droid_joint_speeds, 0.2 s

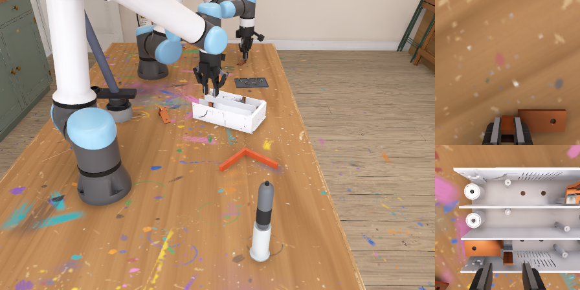R joints 38 7 117 125 90 -25, 356 -16 884, 0 0 -100, 89 -45 0, 32. L joints -37 16 123 138 90 114, 520 600 799, 0 0 -100, -49 -87 0, 12. Camera 396 -1185 1437, -1 83 -56, 100 1 0

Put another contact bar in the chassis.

[0.00, -0.02, -0.01, -0.03, 0.00, -0.02, 0.62, 0.00, -0.03, -0.01, -0.05, 0.00, 0.00, 0.99]
